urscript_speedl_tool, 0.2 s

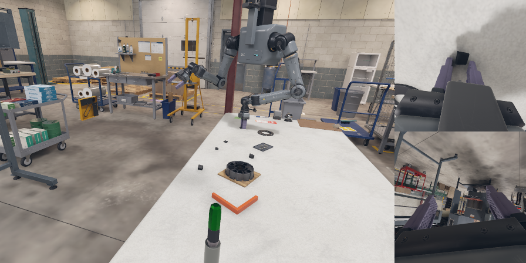R -175 227 1669, -72 58 -38, 64 35 -68, 94. L 386 536 1626, 0 100 0, -14 0 99, 30. Base. Camera 549, 1 34 94, 100 -4 0

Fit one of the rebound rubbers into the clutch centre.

speedl(in_tool([0.000, 0.000, 0.000, 0.00, 0.00, 0.00]), a=5) # right
rq_move(0) # right
speedl(in_tool([0.000, 0.000, 0.000, 0.00, 0.00, 0.00]), a=5) # left
rq_move(222) # left
set_base([0.000, 0.000, 0.00])
